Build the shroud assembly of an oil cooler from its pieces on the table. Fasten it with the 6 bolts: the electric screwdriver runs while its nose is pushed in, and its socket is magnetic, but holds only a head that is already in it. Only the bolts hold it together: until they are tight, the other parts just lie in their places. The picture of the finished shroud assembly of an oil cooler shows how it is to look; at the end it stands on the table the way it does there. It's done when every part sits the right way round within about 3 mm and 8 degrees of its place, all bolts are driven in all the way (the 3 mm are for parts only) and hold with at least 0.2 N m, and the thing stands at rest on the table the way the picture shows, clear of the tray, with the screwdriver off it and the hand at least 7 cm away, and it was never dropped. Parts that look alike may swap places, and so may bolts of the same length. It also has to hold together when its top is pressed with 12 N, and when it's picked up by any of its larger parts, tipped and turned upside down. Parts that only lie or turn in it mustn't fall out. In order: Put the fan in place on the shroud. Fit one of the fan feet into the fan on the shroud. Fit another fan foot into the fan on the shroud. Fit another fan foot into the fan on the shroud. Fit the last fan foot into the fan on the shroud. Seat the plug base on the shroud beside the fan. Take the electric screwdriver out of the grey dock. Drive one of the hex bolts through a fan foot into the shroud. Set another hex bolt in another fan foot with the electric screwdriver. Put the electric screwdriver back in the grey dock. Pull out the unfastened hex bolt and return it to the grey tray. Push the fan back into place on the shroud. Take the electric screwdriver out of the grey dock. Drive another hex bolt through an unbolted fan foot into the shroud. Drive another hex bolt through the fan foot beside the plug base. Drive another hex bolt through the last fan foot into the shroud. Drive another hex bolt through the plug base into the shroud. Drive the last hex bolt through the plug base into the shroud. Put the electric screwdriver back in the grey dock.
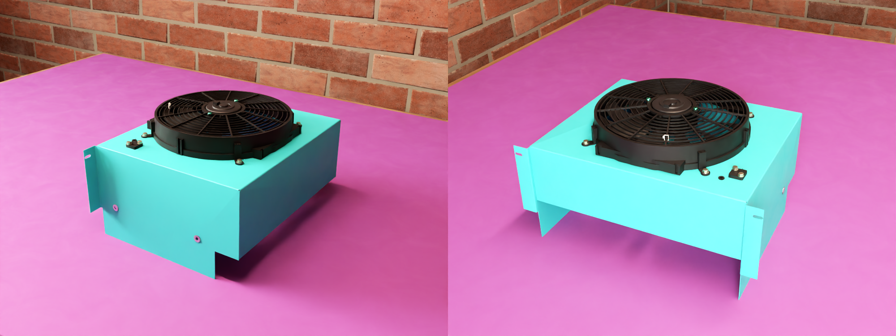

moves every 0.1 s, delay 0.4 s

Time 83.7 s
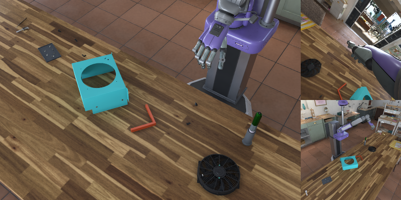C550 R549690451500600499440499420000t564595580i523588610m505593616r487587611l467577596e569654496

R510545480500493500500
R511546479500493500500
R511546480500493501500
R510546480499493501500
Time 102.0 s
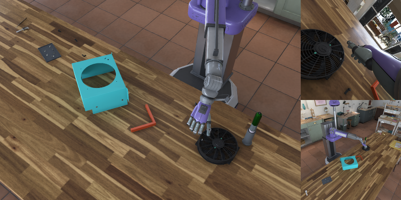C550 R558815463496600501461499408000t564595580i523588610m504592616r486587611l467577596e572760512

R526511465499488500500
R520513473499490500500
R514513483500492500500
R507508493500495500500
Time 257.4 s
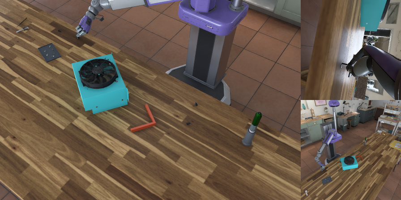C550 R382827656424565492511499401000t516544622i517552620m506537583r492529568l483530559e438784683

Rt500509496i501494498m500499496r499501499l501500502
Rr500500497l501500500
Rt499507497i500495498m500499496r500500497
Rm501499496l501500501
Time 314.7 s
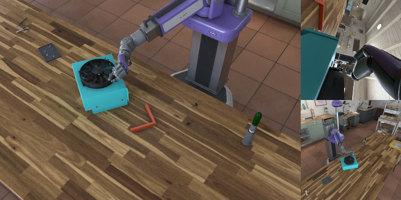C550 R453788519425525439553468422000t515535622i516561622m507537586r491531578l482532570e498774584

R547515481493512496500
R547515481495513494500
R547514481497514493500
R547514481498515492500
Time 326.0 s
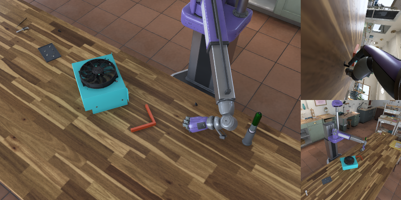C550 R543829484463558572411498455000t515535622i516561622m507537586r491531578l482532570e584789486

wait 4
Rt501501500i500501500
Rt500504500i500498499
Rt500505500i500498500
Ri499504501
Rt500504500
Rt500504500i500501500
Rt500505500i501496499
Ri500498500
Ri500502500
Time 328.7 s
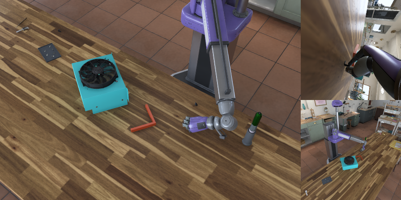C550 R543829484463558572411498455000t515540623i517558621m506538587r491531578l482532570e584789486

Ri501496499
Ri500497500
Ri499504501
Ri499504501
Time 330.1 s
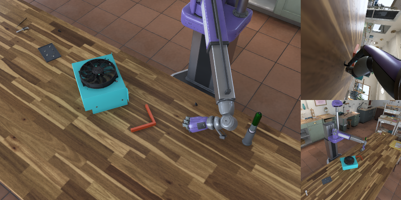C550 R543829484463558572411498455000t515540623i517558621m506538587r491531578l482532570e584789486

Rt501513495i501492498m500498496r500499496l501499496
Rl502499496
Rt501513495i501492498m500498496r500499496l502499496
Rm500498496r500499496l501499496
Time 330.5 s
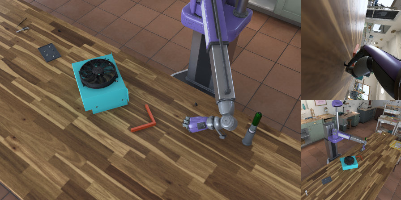C550 R543829484463558572411498455000t515540623i517557621m506538587r491531578l482532570e584789486

Rm500498496r500499496l501499496
R500496501m500498496r500499496l501499496
R500492501m500498496r500499496l501500497
R500488501m500498496r500499496l500500497
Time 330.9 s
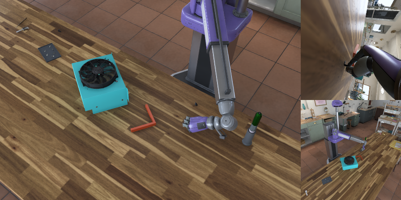C550 R543829484463558572411498455000t515541623i517555621m506537585r492530574l483531565e584789486

R499487502m501498496r500499496
R499490502m501499496r500499496l500501498
Rm501499496r500500496
Rm500499496
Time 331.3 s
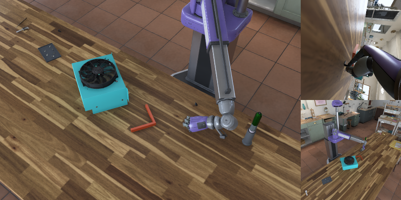C550 R543827484463559572411498455000t515541623i517555621m506536583r492529570l484530560e584787486

Rm500499496
Rm500499496r500501498
Rm500499496
Rm500499496r500501498
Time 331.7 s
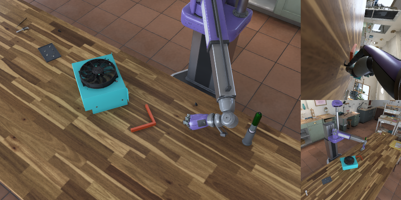C550 R542824484463559572411498455000t515541623i517555621m506536579r492528565l483531557e584785486

Rm500499496
Rm500499496
hold
Rm501499497
Rm501499498
Rm500498498
hold
Rm500499498
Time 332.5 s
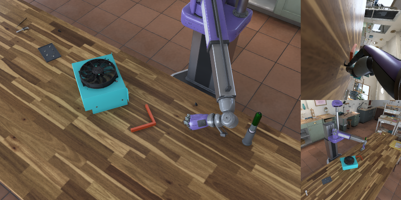C550 R542824484463558572411498455000t515541623i517555621m507534572r492529564l483531557e584785486

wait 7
R500498501i501493498
R498495501497496502500
R495491503495492505500
R491488505493488507500
R487487507491486508500
R482487508490485508500
R479487509490485509500
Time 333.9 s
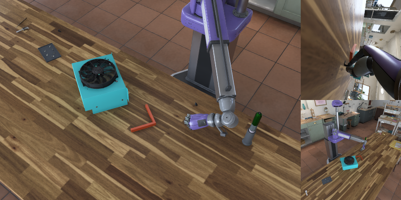C550 R542823484459559569412495452000t515541623i517555621m507533572r492529564l483531557e585784490

R475487510491484509500
R472487510491484509500
R468487511490484509500
R465488512491484509500t502513495
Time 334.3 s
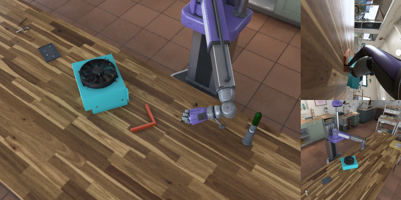C550 R535818486440561552425479438000t515541623i517555621m507533572r492529564l483531557e583782505

R463488514491483509500
R460488514492483508500
R455487514492483508500
R452486514493483508500
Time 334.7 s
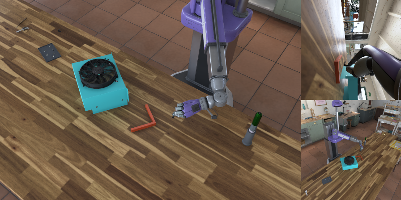C550 R523812489423558528444462426000t515541623i517555621m507533571r492529564l483531557e574783523

R450487516494483507500
R449488517495484506500
R447487516497485505500
R446486515499486504500
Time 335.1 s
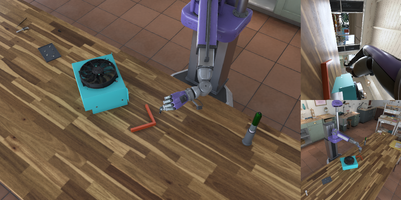C550 R505807493413550503468448421000t515541623i517555621m507533571r492529564l483531557e557783541

R446484513501486501500
R447483513505487498500
R446485514509492494500
R448488515511497490500
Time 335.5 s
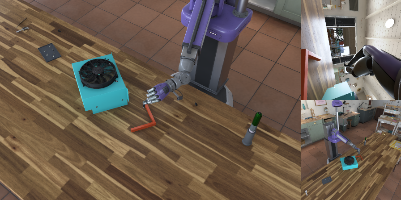C550 R484801498411542481490443419000t515541623i517555621m507533571r492529564l483531557e536782555

R452488513512501487500
R457487510512503485500
R460485508512504485500
R459484508512505486500
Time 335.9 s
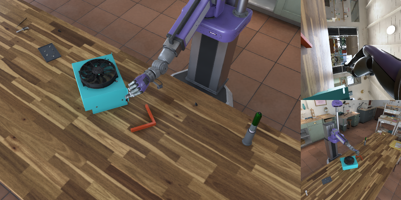C550 R463796503418549472500451413000t515542623i517555621m507533571r492529564l483531557e514772562

R458486510513508488500
R458489511514511492500
R462492511514513497500t503512495
R467494511513515502500
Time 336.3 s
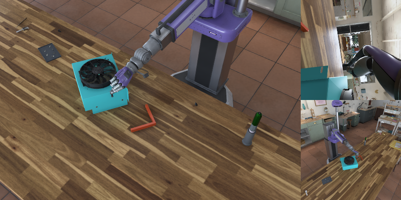C550 R445791508429569486488468406000t515542623i517555621m507533571r492529564l483531557e497756559

R474496509511515506500
R480496506510515509500t502512495
R485498505510515510500
R489501504510515509500
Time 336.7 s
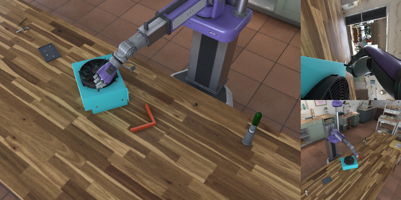C550 R429788513437577510471489405000t515542623i517555621m507533571r492529564l483531557e484748551

R493503505508513507500
R497504504506510505500
R499503503
R500501501501502501500
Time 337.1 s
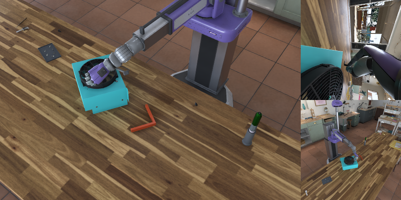C550 R420786517434566535451498413000t516542623i517555621m507533571r492529564l483531557e482750541

hold
hold
hold
hold
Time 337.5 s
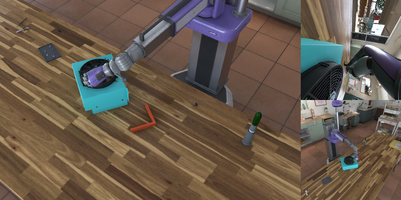C550 R418788519436560548441501419000t516542623i517555621m507533571r492529564l483531557e482752537

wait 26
Rt501511496
R501500503500499501500
R502502505499498501500
R502503505499499501500
R501502504
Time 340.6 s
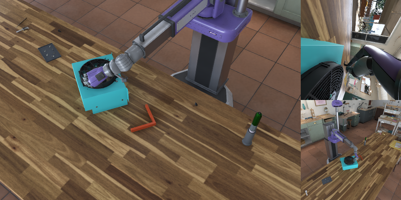C550 R418788519436560548441501420000t516542623i517555621m507533571r492529564l483531557e482752537

R500501502t502512495
hold
R500500501
hold
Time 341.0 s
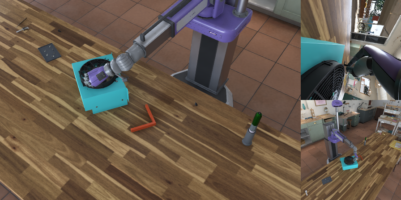C550 R419789520434559547442499419000t515542623i517555621m507533571r492529564l483531557e483754539

hold
hold
hold
hold
hold
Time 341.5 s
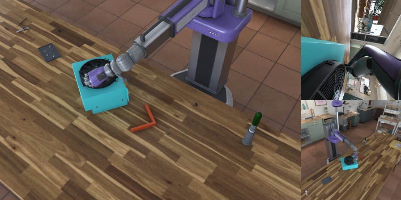C550 R419789520434559547442499419000t515542623i517555621m507533571r492529564l483531557e483754539

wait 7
R501500501
R501502501
R500502501
Rt502511496
hold
hold
hold
hold
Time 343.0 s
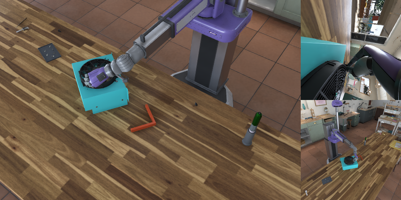C550 R419790520434559547442499419000t515542623i517555621m507533571r492529564l483531557e483755539

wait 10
R500500501
hold
hold
hold
hold
hold
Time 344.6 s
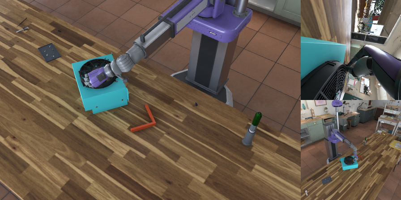C550 R419790520434559547442499419000t515542623i517555621m507533571r492529564l483531557e483755539

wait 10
Rt502510496i501494498
Rt501504498i501497499m500500499r500500499
Rt500499500i500499500m500500501r500499500l500500499
Ri499500500m500500501r499500500l499500500
Rt500499500i500501500m500499500r500501500l500500501
Ri500501500m500500499r500501500l500500501
Rt500498500i500502501l501500500
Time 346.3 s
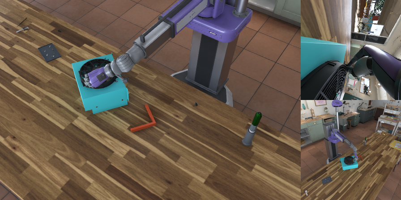C550 R419790520434559547442499419000t515541623i517556621m507533571r492529565l483531557e483755539

Rt500495500i499504501m500501503r500500502l500500502
Rm500501508r500499505l500500508
Rt500497499i500501500m500502509r499500506l500500506
Rm499502508r499500506l500501508
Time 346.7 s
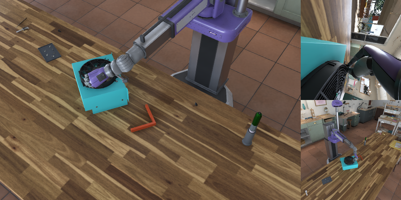C550 R419790520434559547442499419000t515540623i517557621m507533571r492529565l483531557e483755539

Rm499502507
Rm500501506r500501503l500502504
Rr500501503l500501502
Rl500501502
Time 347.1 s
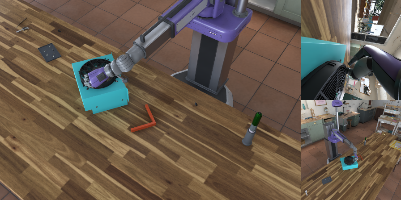C550 R419790520434559547442499419000t515536622i516560622m507535579r492529571l482531563e483755539

Rr500501502l500500502
Rr500501502
R500496501
R500492500l500500502
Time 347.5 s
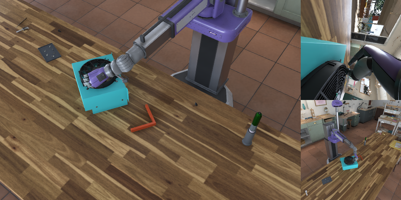C550 R419790520434559547442499419000t515535622i516559622m507536586r492530577l482533568e483755539

R500487499
R500484498
R500486499m500500501
hold
R500498501
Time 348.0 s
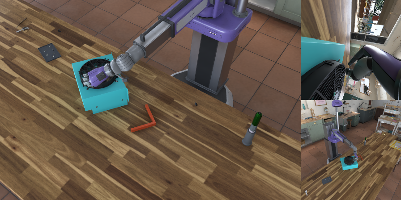C550 R419788520434559547442499419000t515535622i516559622m507536586r492531578l482532570e483753538

hold
hold
R500499501
hold
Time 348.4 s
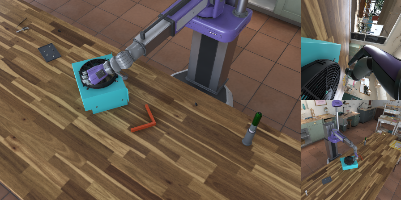C550 R418785519434559547442499419000t515535622i516559622m507536587r492531578l482532570e483750538

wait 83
R500496501t500504499i499505501m500500499r500500499
R500492501t501508497i500501500m500499497r500499496l501499498
R500491501t501511496i500495499m500498496l502499496
Ri501493498m500498496r500499496
Rm500498496r500499496l502499496
Rt499492503i500504501m500501502r500501503l500501502
Ri499505501r500501503l500501503
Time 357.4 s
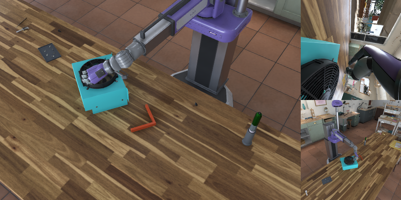C550 R418782519434559547442499419000t516541620i516560622m507535585r492531576l482531568e483748538

hold
Rr499500501l499501502 B500497500
Rl499501502 B499490500
Rl499501502 B498481500
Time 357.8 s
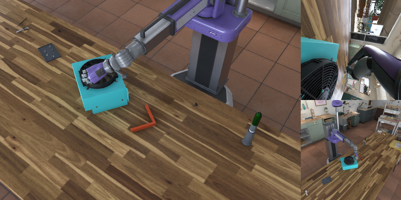C550 R418782519434559547442499419000t515537621i516560622m506536585r492531577l483532567e483748538

B497471500
B496462500
B495454500
Rl501500501 B495447500
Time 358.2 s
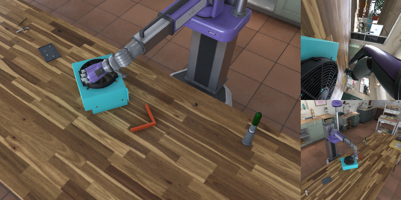C550 R415782522434559547442499419000t515535622i516561622m506536586r491531578l482532569e480748541

B495441499
B494437499
B493434500
B493431500
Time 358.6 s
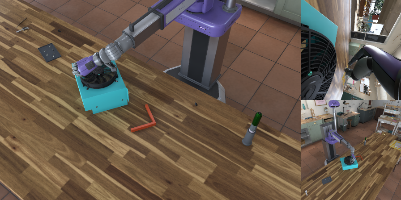C550 R401782535434559547442499419000t515535622i516561622m506536586r491531578l482533570e465748554

B493432500
B493432500
B494436499
B495441499
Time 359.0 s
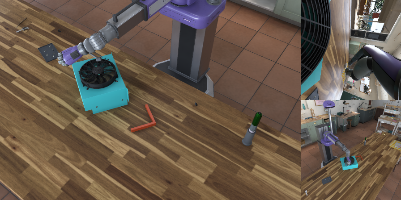C550 R380782555434559547442499419000t515535622i516561622m506536586r491531579l482532570e444748573

B495445500
B495453500
B496461500
B497470500
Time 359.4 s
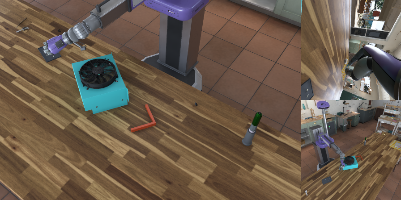C550 R358782574434559547441499419000t515535622i516561622m506536586r491531579l482532570e423748593

B498479500
B499489500
hold
hold
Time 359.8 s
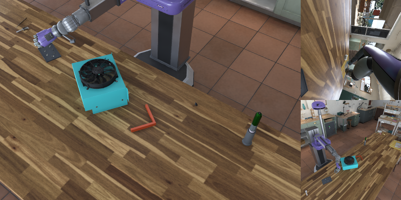C550 R345782586434559547441499419000t515535622i516561622m506536586r491531579l482532570e410748605

hold
hold
hold
hold
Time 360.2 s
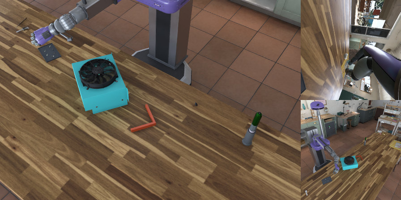C550 R344782588434559547441499419000t515535622i516561622m506536586r491531579l482532570e408748606

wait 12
R500499502t500494500i499505501
R501503510500497503500t500492500i499507501
R502509520500493506500
R503513532500489509500
R503516541500486511500
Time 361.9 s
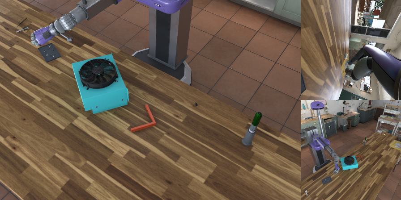C550 R344782588434559547441499419001t515534622i516562622m506536586r491531579l482532570e408748606

R502517544500484510500
R502518545500482507500t500502500i500502500
R502518547500481505500t500506500i500499500
R502518547499481503500i501495500
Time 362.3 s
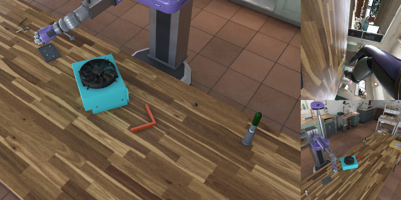C550 R344787599422550537454493411010t515527622i515568623m507536586r491531579l482532570e413757623

R502519547498481503500t500505500i501492499
R501520548498481504500t500503499i500499500
R501519546499481504500t501508497i501496499m500499497r501499497l501499498
R500517543501481502500t501511496i501493498m500498496r501499496l501499496
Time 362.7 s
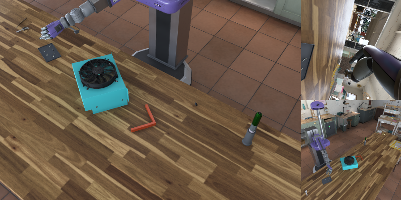C550 R345794617411543514480490402005t515532622i515567623m507536586r491531579l482532570e414766651

R500517541503481500500i501492498m500498496r500499496l502499496
R500517540505481499500m500498496r500499496l502499496
R499515539506481499500m500498496r500499496l501500496
R498514538506481498500m500499496r500499496l501499496
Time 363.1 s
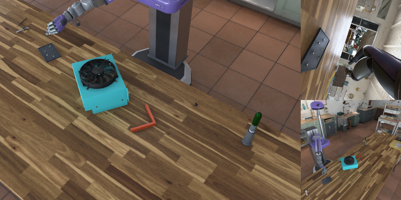C550 R346802635408538488509489401000t516540620i516560621m507535584r492530577l482532568e410774677

R498514537506481497500m500499496r500499496l501499496
R498513535506482497500i500499500m500499496r500499496l501500496
R498513533506482497500m500499496r500499496
R497513532506481496500m500499496r500499496
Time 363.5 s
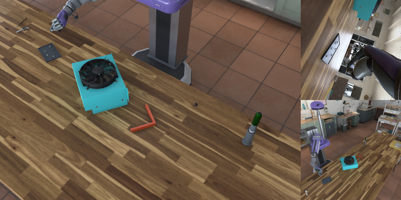C550 R347809651415541466536496407000t516543619i517556621m506534581r492529572l484531563e401777696

R496512529506481496500t500503500i500498500m501499496r500500496l500500498
R495511527505482496500t500503499m501499496
R496512525505482496500t499491503i499505501m500502508r500502507l499501510
R496512523505481496500t499491503
